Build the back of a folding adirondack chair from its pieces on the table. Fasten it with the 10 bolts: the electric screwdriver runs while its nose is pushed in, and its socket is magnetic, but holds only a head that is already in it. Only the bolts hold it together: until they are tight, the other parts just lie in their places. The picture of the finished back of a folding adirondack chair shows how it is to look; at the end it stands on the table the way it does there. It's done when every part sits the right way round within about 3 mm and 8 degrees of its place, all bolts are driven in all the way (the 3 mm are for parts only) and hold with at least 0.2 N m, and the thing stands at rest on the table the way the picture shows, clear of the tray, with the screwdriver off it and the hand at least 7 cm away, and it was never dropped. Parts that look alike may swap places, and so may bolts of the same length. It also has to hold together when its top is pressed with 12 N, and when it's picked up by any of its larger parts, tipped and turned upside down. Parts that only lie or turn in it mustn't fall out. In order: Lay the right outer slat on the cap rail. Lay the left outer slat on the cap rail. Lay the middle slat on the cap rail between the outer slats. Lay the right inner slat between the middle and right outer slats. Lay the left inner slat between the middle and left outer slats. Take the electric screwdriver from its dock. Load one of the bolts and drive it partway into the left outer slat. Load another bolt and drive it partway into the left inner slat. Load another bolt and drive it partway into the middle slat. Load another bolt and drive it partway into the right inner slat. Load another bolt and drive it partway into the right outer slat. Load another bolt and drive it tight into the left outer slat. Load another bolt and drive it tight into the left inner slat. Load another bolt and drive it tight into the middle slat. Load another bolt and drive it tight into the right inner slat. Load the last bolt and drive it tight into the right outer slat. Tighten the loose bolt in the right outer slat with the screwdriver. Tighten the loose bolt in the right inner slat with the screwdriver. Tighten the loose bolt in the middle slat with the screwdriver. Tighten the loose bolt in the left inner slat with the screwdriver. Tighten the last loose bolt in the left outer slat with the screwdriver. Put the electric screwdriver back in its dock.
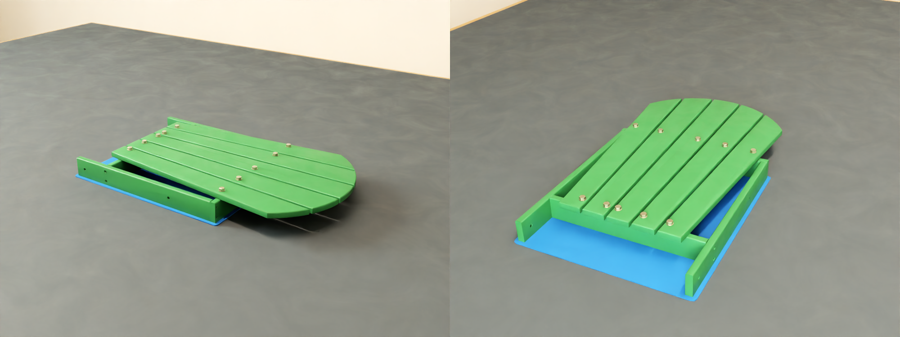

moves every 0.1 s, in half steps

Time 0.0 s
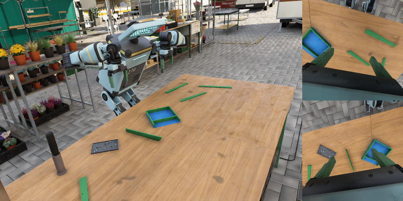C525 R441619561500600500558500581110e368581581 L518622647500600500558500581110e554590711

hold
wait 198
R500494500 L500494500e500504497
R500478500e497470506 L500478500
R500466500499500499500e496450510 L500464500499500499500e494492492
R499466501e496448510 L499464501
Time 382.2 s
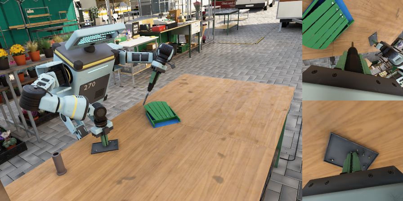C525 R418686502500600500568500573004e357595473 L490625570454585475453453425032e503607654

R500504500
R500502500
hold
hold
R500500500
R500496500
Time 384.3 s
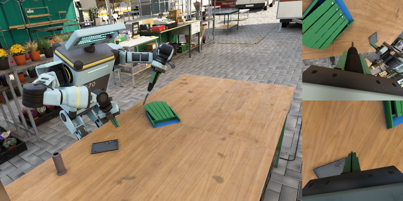C525 R437669523528595515595471508002e360592473 L490624570454585475453453425032e503607654

R538488545526542489500
R538488545526542489500
R539490546528540490500
R539490546529540492500
R539490546531540493500e522522506
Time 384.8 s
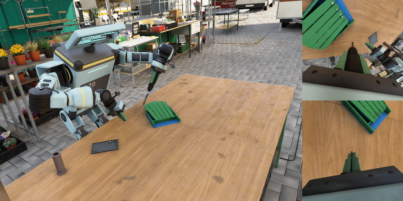C525 R447666535544586525587467463002e365598474 L490625570454585475453453425032e503607654

R538488548531538493500
R538488545532538494500
R538490545534536496500
R539486543535536494500
R538488545537534495500
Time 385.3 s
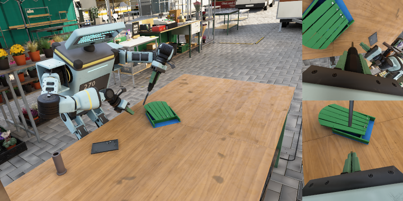C525 R457662548558575533566481428002e371607476 L490625570454585475453453425032e503606655

R538490545537532495500e520548513
R537492539532528497500
R537496534527522497500
R533500530518514498500
R527506521508506500500
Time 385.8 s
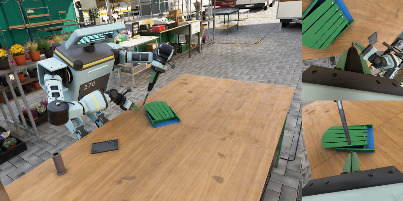C525 R467661557566565538550499413002e377619481 L490624570454585475453453425032e503606655

R520506513503502500500
R513504509
R504502504
R501500501
hold
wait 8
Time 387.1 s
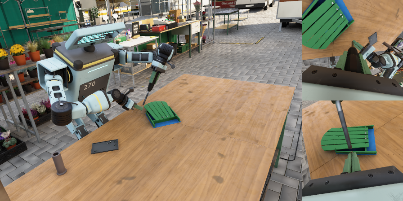C525 R470662559567564538550500413002e380621483 L490625570454585475453453425032e503606655

L497502500
L496506499
L494508497
R499498499 L496508496
L496508496
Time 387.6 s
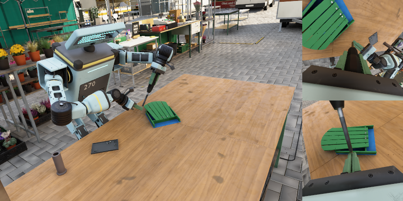C525 R470662559567564538550500413002e380621483 L488627569454585475453453425032e503607655

R500500500 L494508497
L496506499
L496508499
L496508499
hold
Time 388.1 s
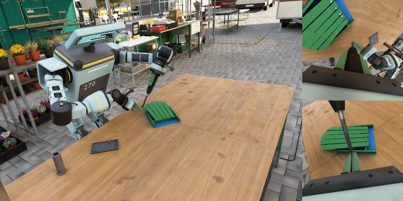C525 R469663559566565538550500413002e380621482 L488628569454585475453453425032e503608655

R501494501501500499500
L496506499
L494506500
hold
L494504497
R504492501
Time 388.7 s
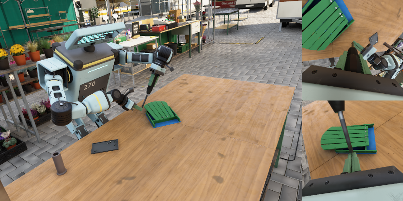C525 R469663559566565538550500413002e380621482 L487628569455585474453453425032e503608655

L496506496
hold
L497506497
L497506497
L496506499
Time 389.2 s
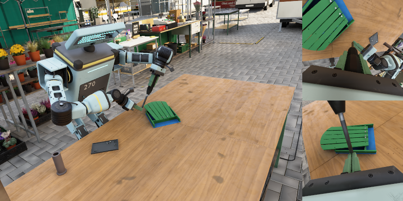C525 R469663558566566537549500413001e380621482 L487629568454585475453453425032e503608654

hold
L499500501
L500496503
hold
hold
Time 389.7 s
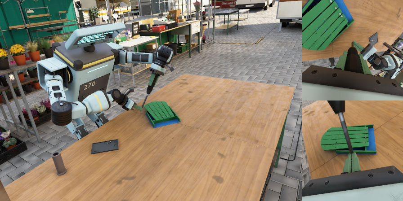C525 R469662559566565538550500413001e380621483 L488628569454585474453453425032e503608655

hold
hold
Le497524489
Re501496499
hold
hold
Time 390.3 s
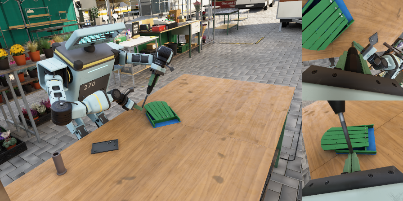C525 R469662559566565538550500413001e380621482 L488628569455585474453453425032e503611653

hold
hold
hold
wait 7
R501498501501500499521
hold
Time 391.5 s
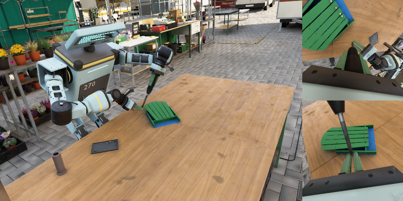C525 R470662559566565538550500413016e380621482 L487629569454585475453453425032e503611653

hold
hold
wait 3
R496498499 L503494500
R493494496 L504490501
R490494496499504501500 L507482504501500499500
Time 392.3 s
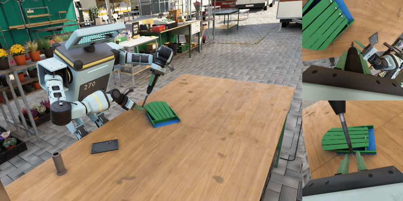C525 R469662558566564538550500413022e379620482 L488628569454585475453453425032e503611653

R493496499499508504478 L513478504503500497500
R508504512498516509500 L514480496505500491500
R525512529498524514500 L514490488509500484500
R546522545497532516500e586522560 L512504475512500475500
R562526554497540516500 L510516466517500469500
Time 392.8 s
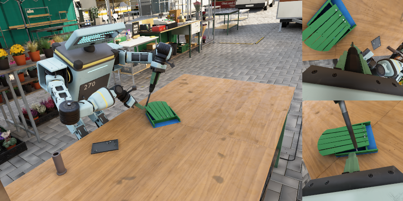C525 R473664564566571525533502406000e390624489 L491625566465592481448464423032e503605648

R568528559497544516500 L507522460518500465500e495458446
R566530558496544513500e594520605 L505524462518498465500
R559530551495538509500 L507522466517498469500
R550528543495532506500 L506522470514500472500e486470453
R534532528497522503500 L503524479510500480500e490474469
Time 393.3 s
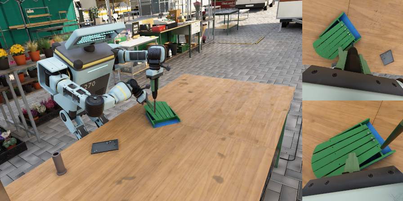C525 R490672578562579499497501400000e412630515 L493633557494600497442495419032e500596633

R519528517497514500500 L502516486505500488500
R507520507 L501510493
R501514501 L500508500
R500508500 L500502500500500500500
R500506500 Le500492500
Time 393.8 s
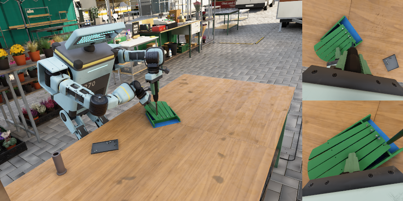C525 R493677580561579494491500400000e414632521 L494636555500600500442500419032e499595631

R500506500
R499508499
R499508499
R500506500
hold
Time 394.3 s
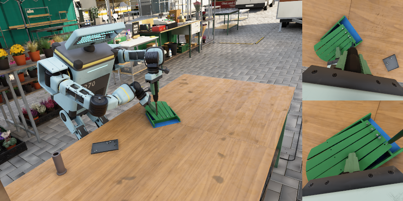C525 R493678580562579494491500400000e414633521 L493636555500600500442500419032e499594631

hold
hold
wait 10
L501500501
L503506500
L506508500
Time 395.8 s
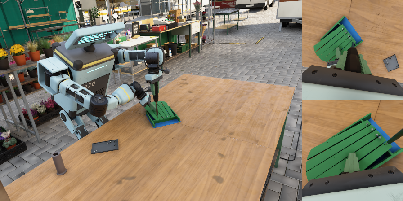C525 R493678580562579494491500400000e414633521 L494637555500600500442500419032e499594631

L504508498
L504506498
L501504499
L500502500
L499502501
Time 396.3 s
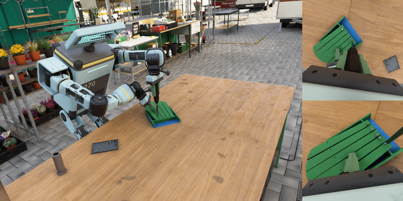C525 R493678580562579494491500400000e414633521 L494638554500600500442500419032e499595631

hold
L500502500
hold
L500502500
L501502501
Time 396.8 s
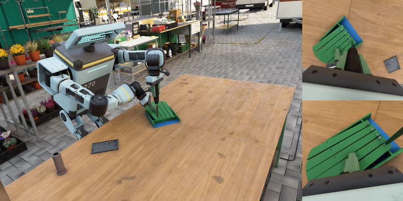C525 R493678580562579494491500400000e414633521 L494639555500600500442500419032e499596631

L501502501
L500502500
L500502500
hold
L500500500
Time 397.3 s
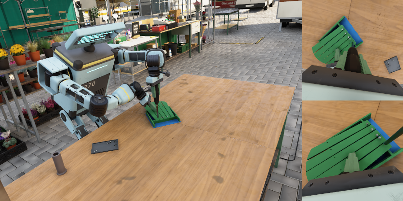C525 R493678580562579494491500400000e414633521 L494640555500600500442500419032e499596631

L500502500
L500502500
L500502500
L500502500
hold
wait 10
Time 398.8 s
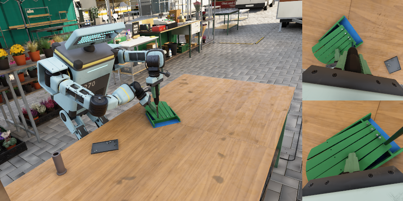C525 R493678580562578494491500400000e414633521 L494641555500600500442500419032e499597631

Le498534493
hold
hold
L500500500
L500500500
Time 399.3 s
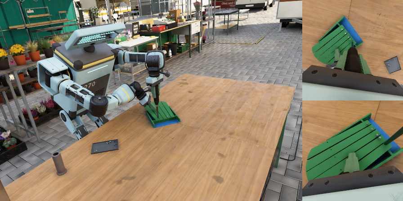C525 R493678580562578494491500400000e414633521 L494641555500600500442500419032e499601630

L499500499
L497500497
L498498496
L501498496
L504498498
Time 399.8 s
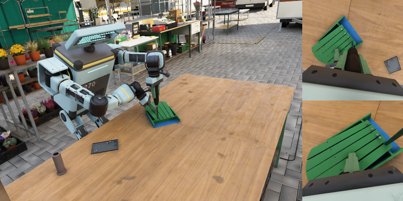C525 R493678580562579494491500400000e414633521 L494641554500600500442500419032e499601629

hold
L504500501
L503500503
L502500504
L499500504
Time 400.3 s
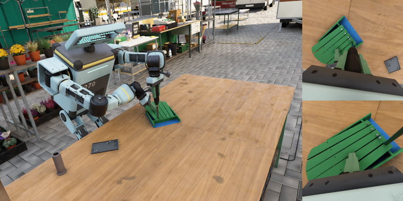C525 R493678580562579494491500400000e414633521 L494641555499600499442499419032e499601630

L497500503501500499500
L496500499
L497502497
L498502496
L499500499
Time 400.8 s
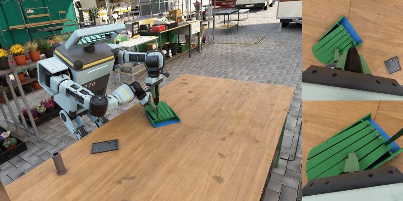C525 R493678580562579494491500400000e414633521 L494641554501600500442500419032e499601630

hold
hold
hold
hold
hold
Le497514497
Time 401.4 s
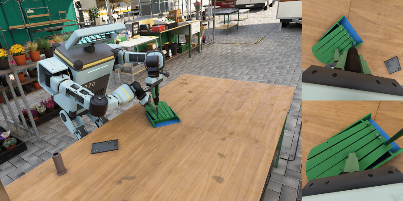C525 R493678580562579494491500400000e414633521 L494641554501600500442500419032e499601630

hold
hold
hold
L500502500
L503504500
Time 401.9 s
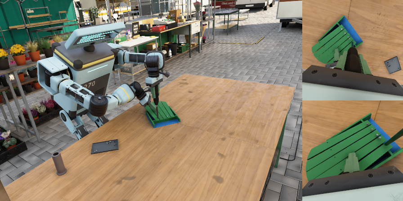C525 R493678580562578494491500400000e414633521 L494641554501600500442500419032e499603629

L504506501
hold
L501506501
hold
L500508500
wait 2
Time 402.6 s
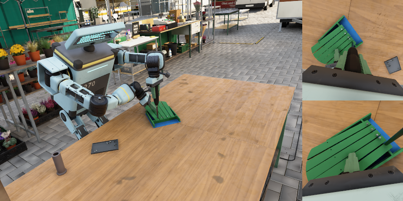C525 R493678580562578494491500400000e414633521 L494642554500600500442500419032e499603630

L501506501
L501508501
hold
hold
hold
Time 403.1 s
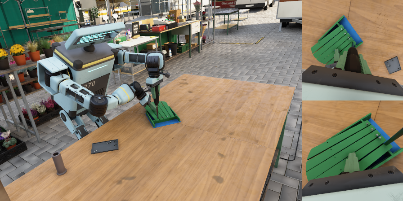C525 R493678580562578494491500400000e414633521 L494642554500600500442500419032e499603630

hold
L501508501
hold
hold
hold
